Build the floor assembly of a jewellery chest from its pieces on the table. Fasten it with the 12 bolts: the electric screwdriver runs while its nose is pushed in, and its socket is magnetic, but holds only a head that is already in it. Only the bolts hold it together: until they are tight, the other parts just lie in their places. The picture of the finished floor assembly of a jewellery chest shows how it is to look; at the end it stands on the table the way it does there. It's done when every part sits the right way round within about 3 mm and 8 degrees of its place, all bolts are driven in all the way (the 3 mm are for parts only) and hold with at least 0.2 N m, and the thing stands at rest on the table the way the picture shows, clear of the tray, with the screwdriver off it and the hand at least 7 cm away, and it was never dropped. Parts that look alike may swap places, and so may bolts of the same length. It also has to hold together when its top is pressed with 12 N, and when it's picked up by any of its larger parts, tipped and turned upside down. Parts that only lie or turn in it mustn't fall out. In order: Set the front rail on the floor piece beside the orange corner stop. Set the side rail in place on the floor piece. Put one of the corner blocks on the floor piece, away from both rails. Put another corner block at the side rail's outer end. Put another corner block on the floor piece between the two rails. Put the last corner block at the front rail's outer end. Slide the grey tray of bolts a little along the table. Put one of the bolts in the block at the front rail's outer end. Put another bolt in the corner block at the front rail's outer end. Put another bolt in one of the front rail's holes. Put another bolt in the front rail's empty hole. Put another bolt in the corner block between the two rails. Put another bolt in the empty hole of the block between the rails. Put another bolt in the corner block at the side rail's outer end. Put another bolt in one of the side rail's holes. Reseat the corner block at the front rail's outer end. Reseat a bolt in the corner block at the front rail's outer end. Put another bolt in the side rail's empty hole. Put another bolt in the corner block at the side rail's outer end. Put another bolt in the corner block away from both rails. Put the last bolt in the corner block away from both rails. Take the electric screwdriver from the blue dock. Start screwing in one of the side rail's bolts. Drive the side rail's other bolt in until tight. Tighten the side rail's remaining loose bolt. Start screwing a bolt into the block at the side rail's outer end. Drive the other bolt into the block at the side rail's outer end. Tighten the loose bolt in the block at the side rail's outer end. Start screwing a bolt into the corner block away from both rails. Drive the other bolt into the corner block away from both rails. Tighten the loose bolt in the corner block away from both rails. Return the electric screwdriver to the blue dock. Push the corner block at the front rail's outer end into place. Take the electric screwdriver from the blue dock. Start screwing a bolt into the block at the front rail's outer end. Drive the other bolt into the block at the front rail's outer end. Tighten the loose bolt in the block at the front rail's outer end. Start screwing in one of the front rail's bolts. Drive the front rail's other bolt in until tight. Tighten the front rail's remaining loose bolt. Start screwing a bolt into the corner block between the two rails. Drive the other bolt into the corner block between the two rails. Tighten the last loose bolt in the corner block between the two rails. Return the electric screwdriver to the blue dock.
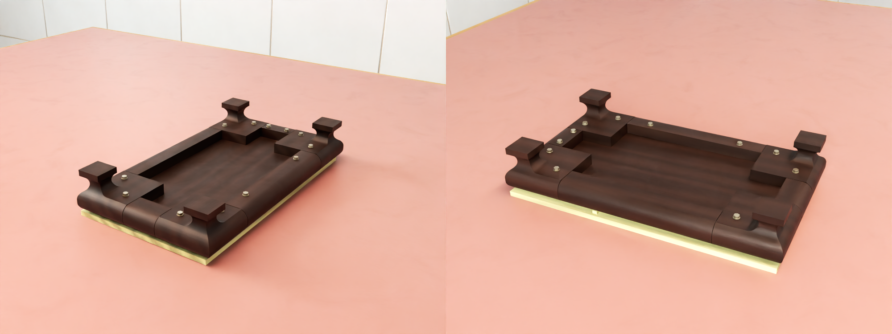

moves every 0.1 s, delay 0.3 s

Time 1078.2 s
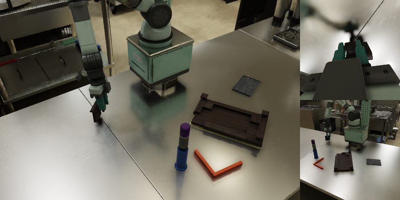C540 R449702478509600498480500402027e437571516

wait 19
R500502500
R500504500
R500505500
R500505500
R500505500
R500503500
R500502500
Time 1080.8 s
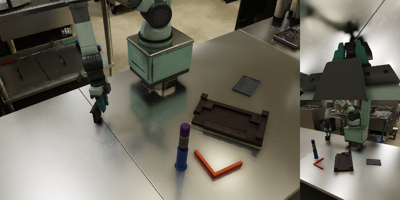C540 R449704478509600498480500402027e437572515

hold
hold
hold
hold
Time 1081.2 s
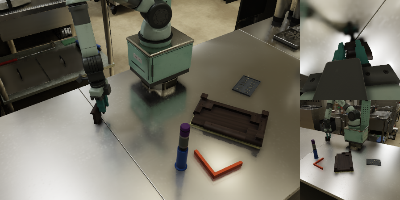C540 R449705478509600498480500402027e437573514

hold
hold
R500500500
R500500500499500500515
R500500500499500500513
R500500500500500500500
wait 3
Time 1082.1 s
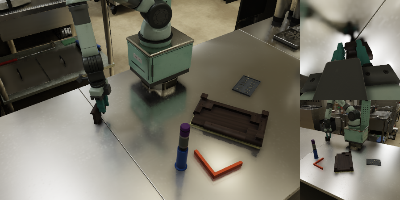C540 R449705478509600497480499402042e437573514

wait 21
R500498500501500501500
R500496500503500502500
R500495500507499504500
R501495500511498507504e514497479
R502496500515497512500
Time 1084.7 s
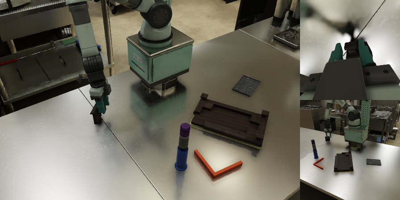C540 R449704478507600500480501402040e438572513

R502497499515497516500
R503498499513496520500e537499455
R502498500509496522500
R503499500504496524500
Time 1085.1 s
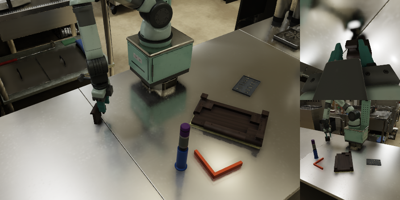C540 R450702478490598519482517403044e448571499

R502500500500496524500
R502500500498496525503e538514465
R502500499496497525500
R502501499494498522500
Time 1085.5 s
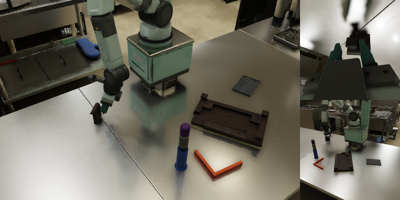C540 R451702478457587524481517403044e466572482

R502502499495499518496
R501502499496500513500
R501501500498500508500
R501500500499500504500
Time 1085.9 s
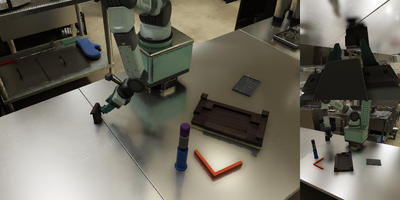C540 R452702477432572517481505402047e480581470

R500500500
hold
hold
hold
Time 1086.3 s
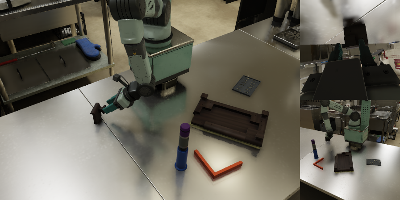C540 R452702477425564514481499402043e483584467

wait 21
R499501500
R498503501
R496505501500500500503
R493507501
R492508501501500500494
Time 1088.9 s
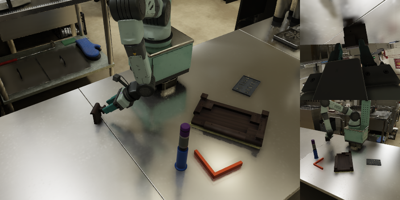C540 R452703477425564515481500402043e483585467

R493508502
R495506501500500500494
R497504500
R498502500
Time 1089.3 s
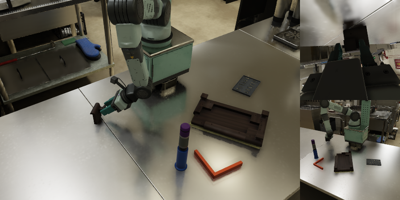C540 R448707478425564515480500402037e481588466

hold
hold
R500500500500500500462
hold
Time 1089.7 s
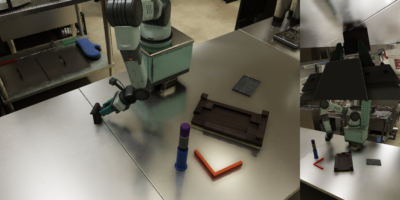C540 R448707478425564515480500402037e480589466

hold
hold
hold
hold
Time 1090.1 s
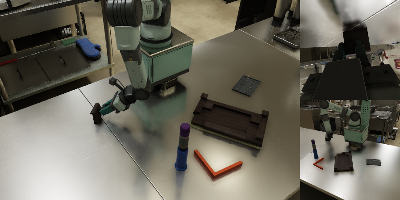C540 R447707478425564515480500402027e480589466

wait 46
R500499500
R500496500
R501492499500500499500
R506487496499498497500e498482509
R512482491499495494500
R521481486499490489500
R528483481499487485500
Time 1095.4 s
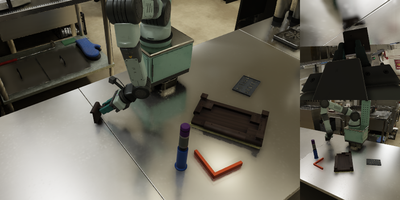C540 R449703477427567513483500402027e480584468

R536486477499485482500
R542490476500483479500
R544494478501482478500
R544496481502483479500e496483517
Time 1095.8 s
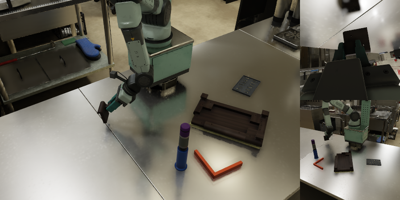C540 R461697469440580501500501400027e481570477

R546497484504483479500
R548498486505482479500
R548500489507482479500e488501505
R549501492508482480500
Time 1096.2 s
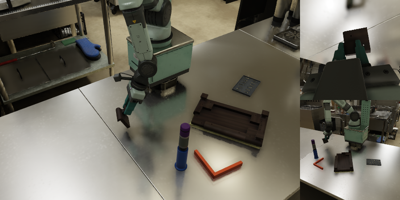C540 R481694461469595492527501404027e481561485

R549502495510482481500e465522497
R549502497511483481500
R549502501512483481500
R550503504513483482500
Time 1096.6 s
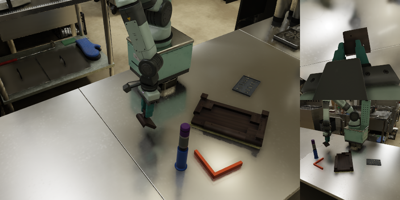C540 R504694458502600503555501417027e472565485

R549505507515483484500
R547506510516483485500
R547508513516482486500
R542510513515484488500
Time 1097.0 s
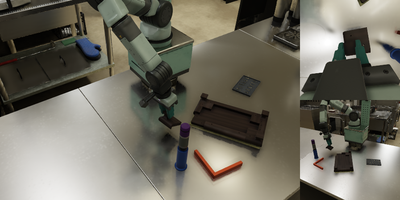C540 R523696460521595523573501431027e461584478

R535512513513487491500
R527512511511490493500e514539484
R517509507507494496500
R508506504503497498500
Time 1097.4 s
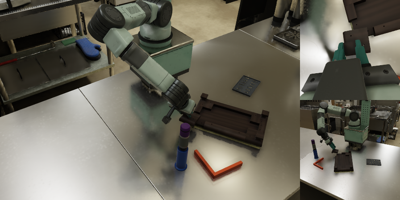C540 R543700466528580553588500453027e466605467

hold
hold
R500500500500500500500
hold
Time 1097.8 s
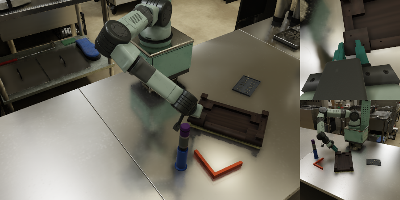C540 R546703468528577558590499457027e469613464

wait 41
R501502500
R501504500
R502507501
R502508501
R502506501
